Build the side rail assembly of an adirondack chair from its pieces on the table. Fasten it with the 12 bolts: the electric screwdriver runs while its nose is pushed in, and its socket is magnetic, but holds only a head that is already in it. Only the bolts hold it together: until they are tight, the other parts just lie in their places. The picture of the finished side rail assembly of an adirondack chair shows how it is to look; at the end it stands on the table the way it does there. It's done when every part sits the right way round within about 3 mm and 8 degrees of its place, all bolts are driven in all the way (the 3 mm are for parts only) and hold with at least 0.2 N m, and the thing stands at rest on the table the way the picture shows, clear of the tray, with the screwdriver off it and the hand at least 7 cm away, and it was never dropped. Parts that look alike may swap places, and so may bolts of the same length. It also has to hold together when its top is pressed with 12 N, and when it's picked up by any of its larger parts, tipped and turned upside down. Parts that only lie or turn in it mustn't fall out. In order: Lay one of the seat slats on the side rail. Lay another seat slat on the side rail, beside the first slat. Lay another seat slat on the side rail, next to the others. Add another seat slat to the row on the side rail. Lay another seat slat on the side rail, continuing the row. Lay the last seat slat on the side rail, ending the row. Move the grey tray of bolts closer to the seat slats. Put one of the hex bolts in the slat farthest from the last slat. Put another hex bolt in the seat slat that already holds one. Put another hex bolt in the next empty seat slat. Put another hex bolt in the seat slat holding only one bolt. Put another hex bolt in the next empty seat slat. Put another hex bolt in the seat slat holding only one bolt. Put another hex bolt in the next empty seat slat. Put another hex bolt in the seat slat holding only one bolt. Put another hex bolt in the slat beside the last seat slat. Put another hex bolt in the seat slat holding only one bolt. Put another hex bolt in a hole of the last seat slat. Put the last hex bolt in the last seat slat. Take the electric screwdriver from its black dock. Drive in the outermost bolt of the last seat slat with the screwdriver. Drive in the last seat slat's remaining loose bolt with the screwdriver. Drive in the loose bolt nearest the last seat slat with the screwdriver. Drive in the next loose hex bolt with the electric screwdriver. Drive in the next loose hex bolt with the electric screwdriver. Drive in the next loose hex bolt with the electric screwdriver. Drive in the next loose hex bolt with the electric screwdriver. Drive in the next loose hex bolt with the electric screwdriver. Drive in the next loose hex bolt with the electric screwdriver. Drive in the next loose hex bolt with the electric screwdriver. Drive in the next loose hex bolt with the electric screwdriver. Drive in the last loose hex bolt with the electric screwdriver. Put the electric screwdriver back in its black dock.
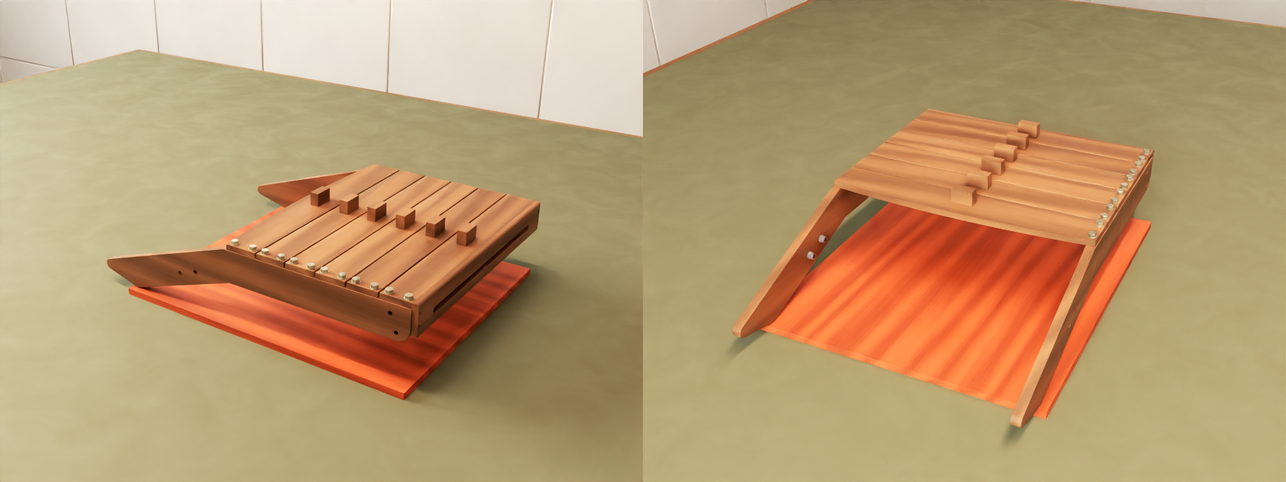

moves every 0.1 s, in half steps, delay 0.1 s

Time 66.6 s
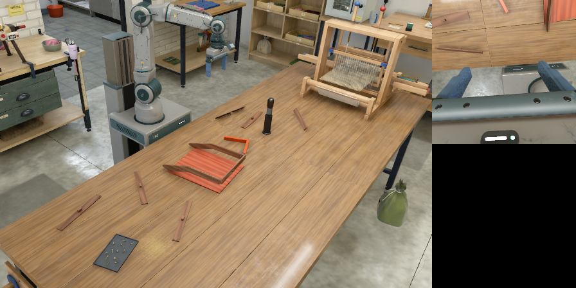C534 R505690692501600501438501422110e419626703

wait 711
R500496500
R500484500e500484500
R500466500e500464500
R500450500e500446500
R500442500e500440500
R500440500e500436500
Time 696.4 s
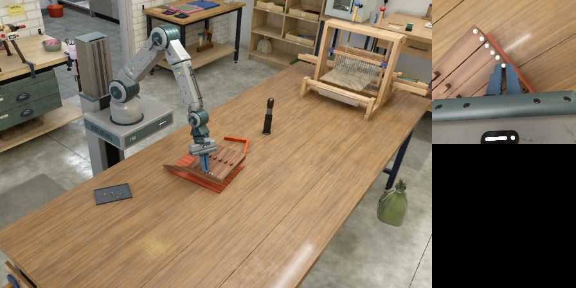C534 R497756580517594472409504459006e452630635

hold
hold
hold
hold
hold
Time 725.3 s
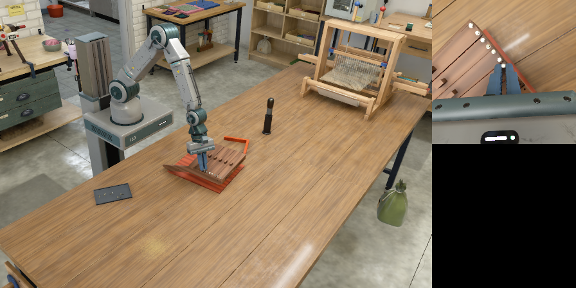C534 R494755582517594471409503458006e451629636

hold
hold
hold
hold
hold
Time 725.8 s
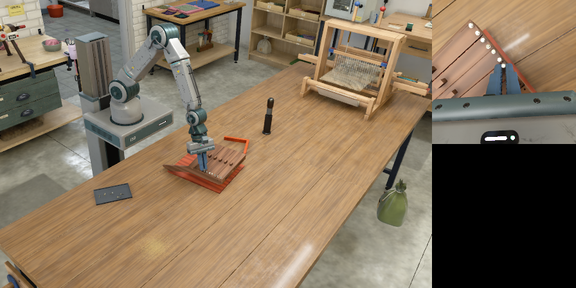C534 R494755582517594471409503458006e451629636

hold
hold
hold
hold
hold
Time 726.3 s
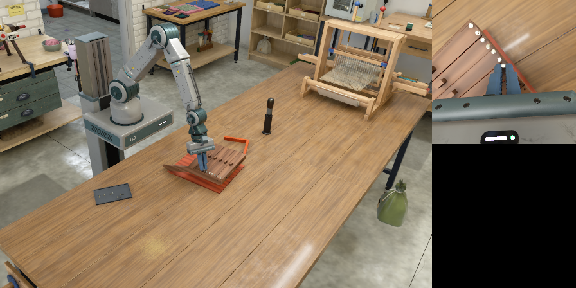C534 R494755582516594471409503458006e451629636

hold
hold
hold
hold
hold
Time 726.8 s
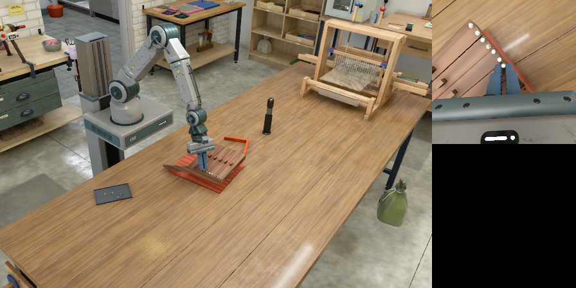C534 R494755582516594471409503458006e451629636

hold
hold
hold
hold
hold
hold
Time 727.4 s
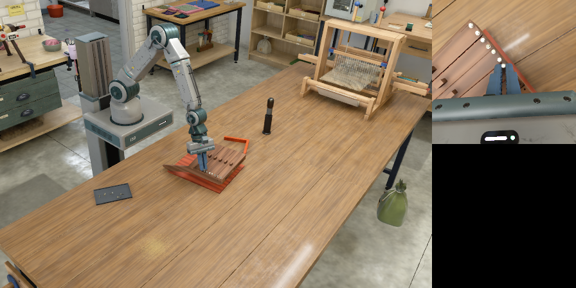C534 R494755582516594471409503458006e451629636

hold
hold
hold
hold
hold
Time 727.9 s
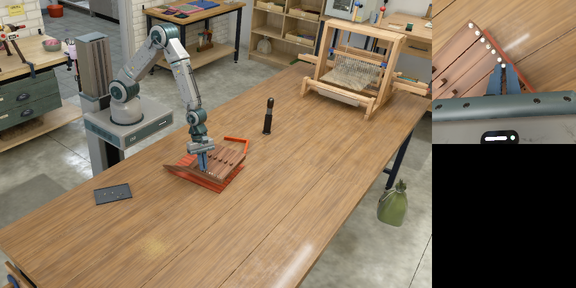C534 R494755582516594471409503458006e451629636

hold
hold
hold
hold
hold
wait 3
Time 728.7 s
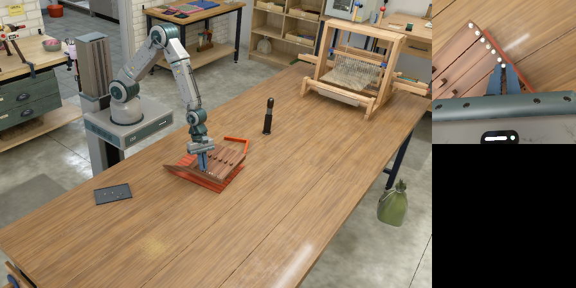C534 R494755582516594471409503458006e451629636

hold
hold
hold
hold
hold
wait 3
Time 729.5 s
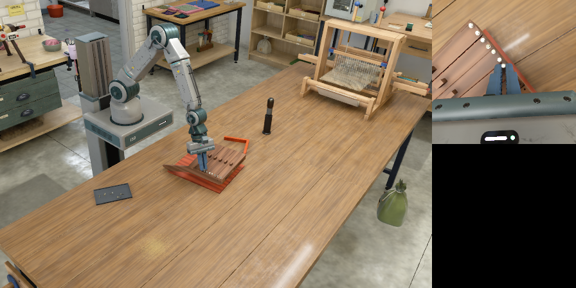C534 R494755582516594471409503458006e451629636

hold
hold
hold
hold
hold
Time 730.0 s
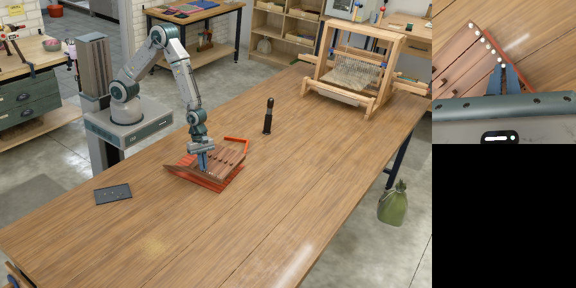C534 R494755582516594471409503458006e451629636

hold
hold
hold
hold
hold
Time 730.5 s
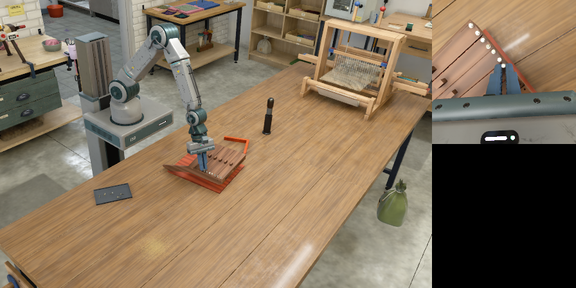C534 R494755582517594471409503458006e451629636

hold
hold
hold
hold
hold
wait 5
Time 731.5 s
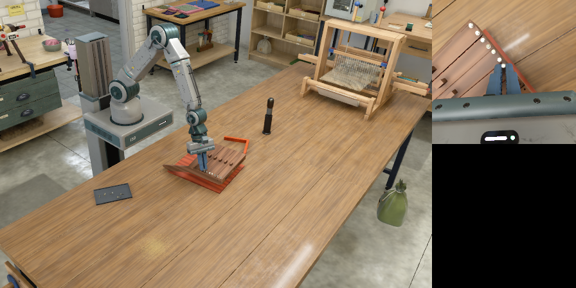C534 R494755582516594471409503458006e451629636

hold
hold
hold
R498502500
R498504500500500500515
R498504500500500500505
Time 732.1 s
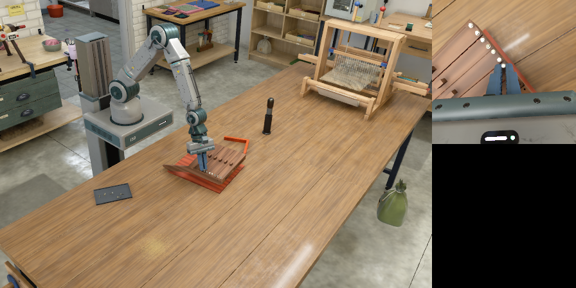C534 R494755582517594471409503458015e451629636

hold
R500496500
R498488502
R497484506502496500500
R493482507508488503500
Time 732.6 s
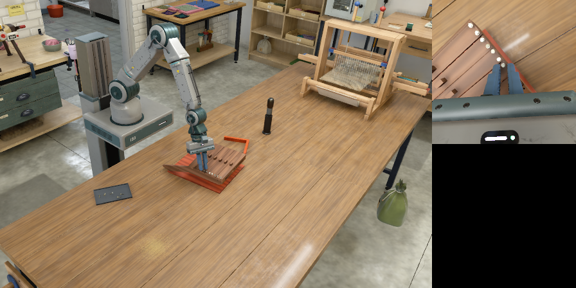C534 R494754582517594471409503458011e450628636

R485482507511482507500
R472478503515476510504
R460480502517472510500
R448478497519468512500
R442480496519466514497
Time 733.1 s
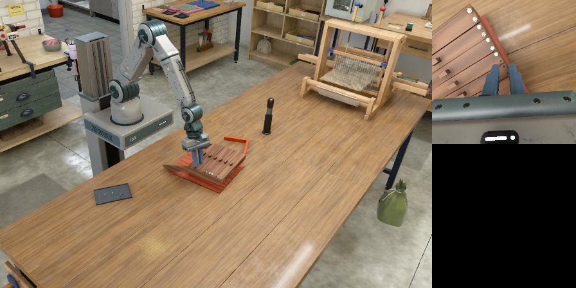C534 R486749583513598487420503440015e436624627

R440480498519466516500
R440482498516468518500
R440486496516468518500
R440490496516466520500
R440494496514466520500
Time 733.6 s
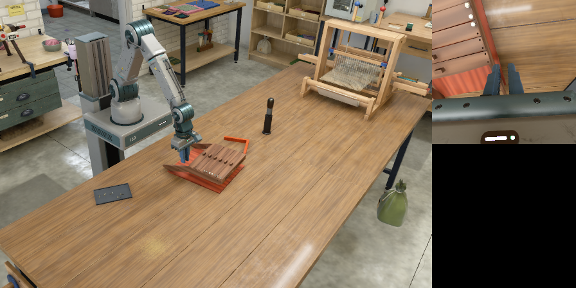C534 R473745582502600502438502421012e428623622

R442496496512468521500
R444498496512468521500
R444498492510468523500
R444498492508466523500
R444498492508466523500
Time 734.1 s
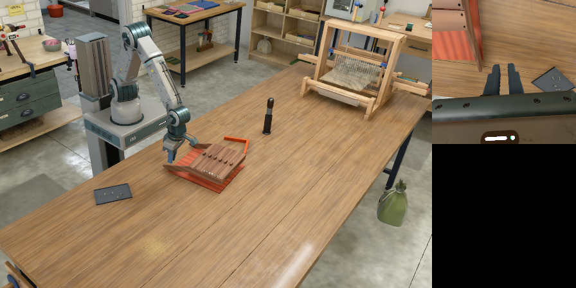C534 R459744580482598509463502407012e426624619

R444498492506466525500
R445498490504468524500
R446498493504468524500
R445498490502468524500
R445498488502466524500
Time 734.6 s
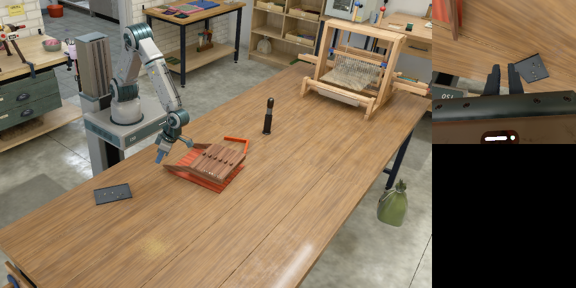C534 R445744578460591505491501400012e428625618

R445496488500466524500
R445496488498466524500e504498502
R445500486496468524500
R447506487494468523500
R449514487494466523500
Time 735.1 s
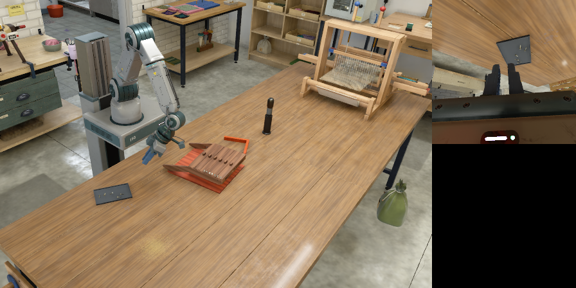C534 R430744575441580487522501403012e430625619

R449522487492466523500
R447532485490468523500
R449540485490468521500
R451546485490466521500
R451548487488466521500
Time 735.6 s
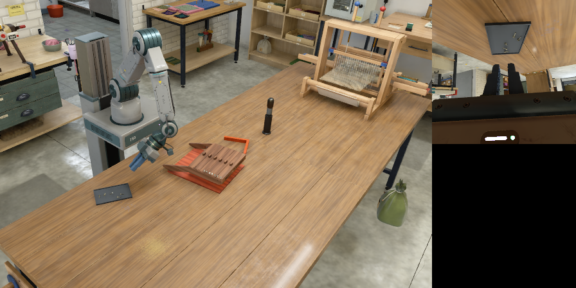C534 R418751571435567466547500412012e436629618

R455546487486468519500
R459544488486472515500
R463544488489476513500e540564464
R467544487491480511500
R475540487493486507500
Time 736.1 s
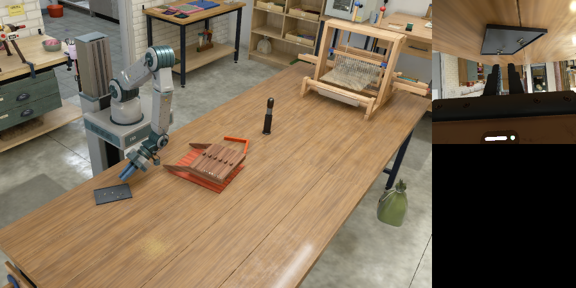C534 R408763568437553443567500426012e449643611

R483536488
R491524493
hold
hold
R500500500
hold
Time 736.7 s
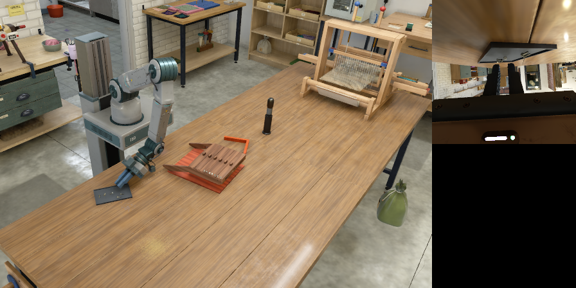C534 R405769566438550439570500429012e452652605

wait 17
R496502496498500500500
R489506487
R482510478
R478514476500502500500
R480514478
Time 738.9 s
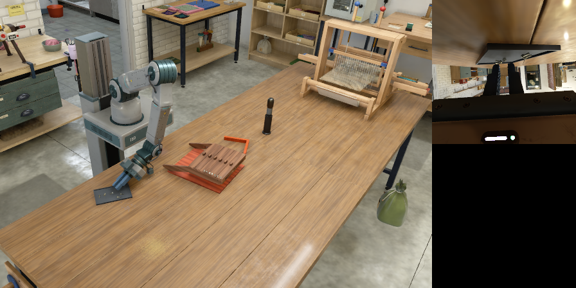C534 R402770563438550439570499428012e451654603

R484512482
R489508489
R495506493
R498504498
hold
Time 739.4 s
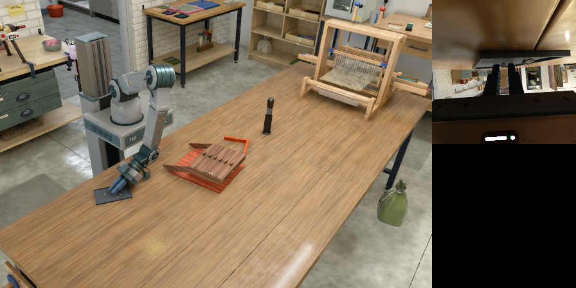C534 R399773560438550440569499428012e450657599

R500502500
R500500500500500500488
hold
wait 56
R502498500
R506490503504502496500
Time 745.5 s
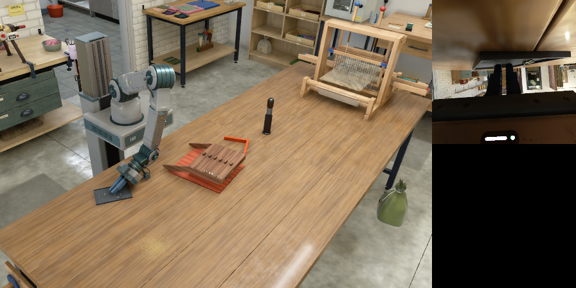C534 R399773560438550440569499428006e450657599

R512480505509506491500
R529472509514510483500
R547470513516514480500
R569470517518516478500
R580470522521516476500
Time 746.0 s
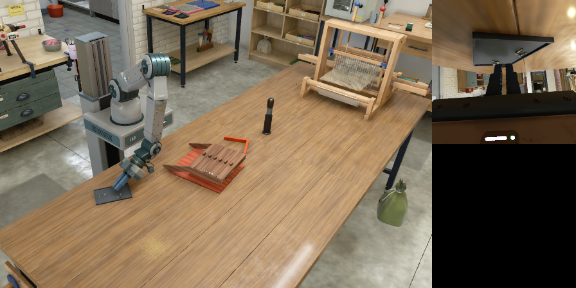C534 R404768562440560448565499424006e445646604

R588472523521516472500
R588472523521518470500
R586476523519518470500
R584480525519518470500
R582486522519518470500
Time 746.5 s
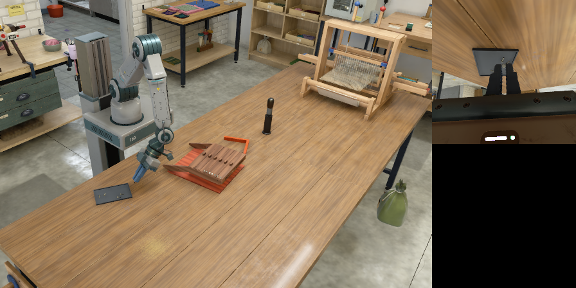C534 R426761567450581468553499415006e435632613

R582488520517518470500
R581492518515516467500
R580494520515516467500
R581494518515518467500
R583492518513518467500
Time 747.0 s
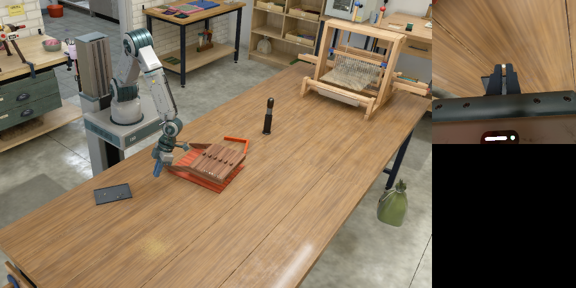C534 R448757573473596488539499408006e426629612

R583490518511518467500
R581488518511518467500
R581484516512518465500
R581482518510516465500
R579480518507516467500
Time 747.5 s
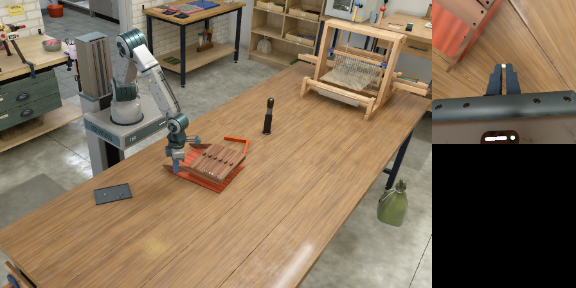C534 R467755577498600499525499403006e422629610

R577480516507516469500
R569484513505516470500
R559488510505514474500
R549498511502510478500
R542508506502508482500
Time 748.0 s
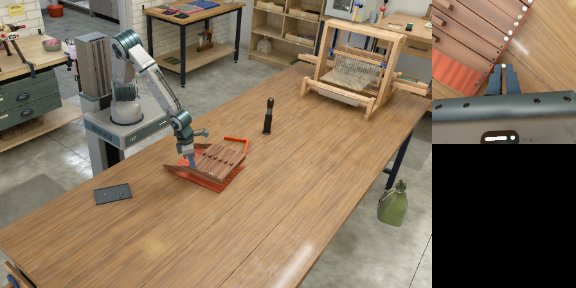C534 R485750581524597502512500401006e418629608

R524518504
R510522501500502496500
hold
hold
R500500500
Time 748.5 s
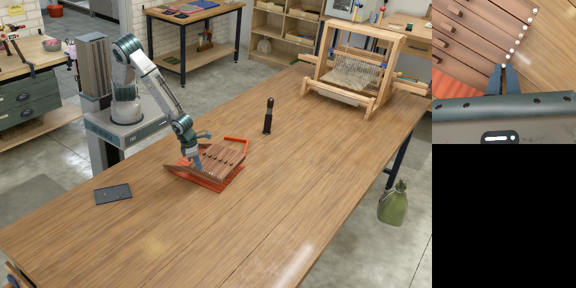C534 R490754582532595502508500400006e419632604

hold
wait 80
R500500502
R500502502
R500504502
R500506502
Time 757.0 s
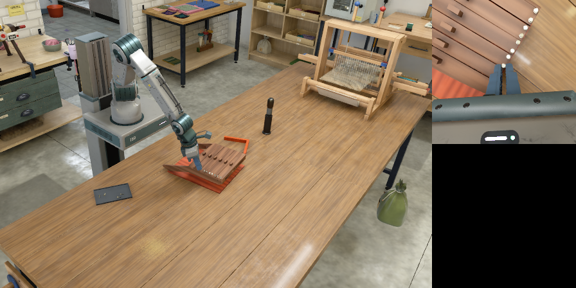C534 R490754582532595502508500400006e420632604

R500506500
R500504500
R500504500
hold
hold
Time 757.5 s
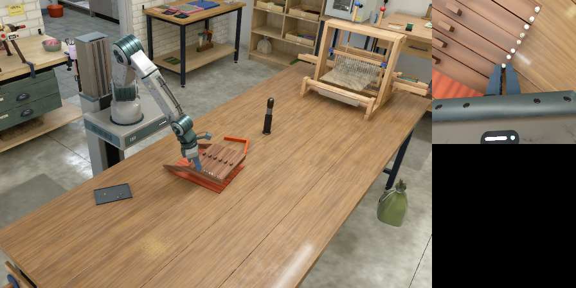C534 R491755582532595502508500400006e420633604

hold
hold
hold
hold
hold
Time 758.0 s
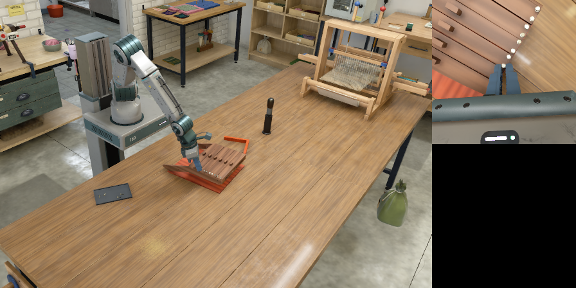C534 R491755582532595502508500400006e420633604

hold
hold
hold
hold
hold
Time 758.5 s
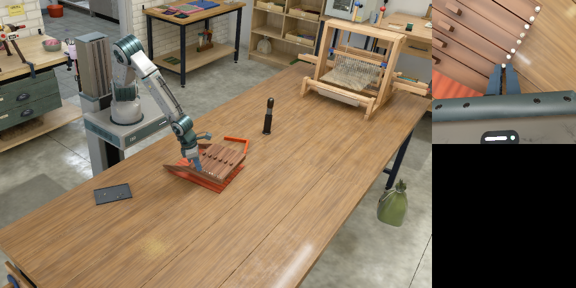C534 R491755582532595502508500400006e420633604

hold
hold
hold
hold
hold
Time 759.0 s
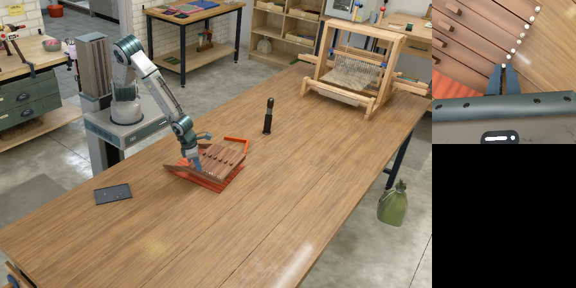C534 R491755582532595502508500400006e420633604

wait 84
R500502498500500500515
R500502498500500500505
hold
hold
R500498500
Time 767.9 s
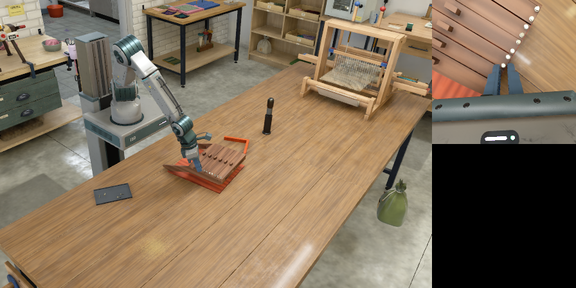C534 R491755582532595502508500400011e420633604

R498492500
R496486500500502500500
R494484499500508502500
R492486499501514506503
R486488499501522510500
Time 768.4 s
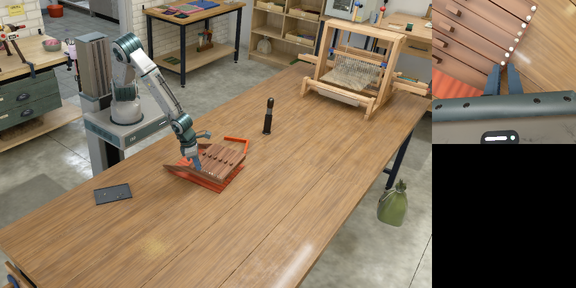C534 R489753582530595501503500400011e420631606

R480490496501528512500
R471494493503532512496
R465500490505534515500
R457506488505536515500
R457506490505536515500
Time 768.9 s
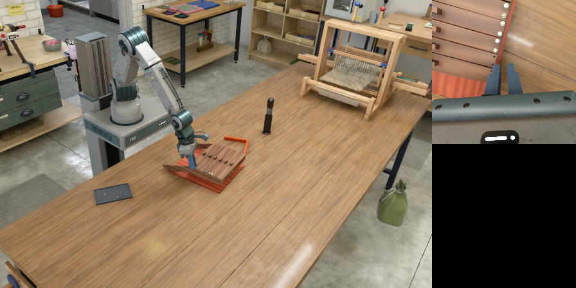C534 R482752580519598497475501403010e425627613

R455506489507536515500
R457506490509536515500
R457508490509538515500
R457508492509538515500e504504496
R457506492509536513500
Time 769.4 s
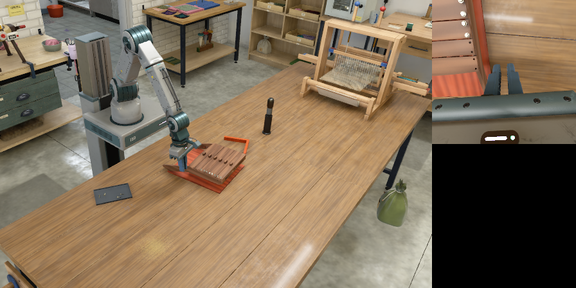C534 R471754577506600499445503416010e427627615

R457506490511536511500
R459506492513536511500
R458506494513536509500
R458506494513536509500
R457506492513536509500
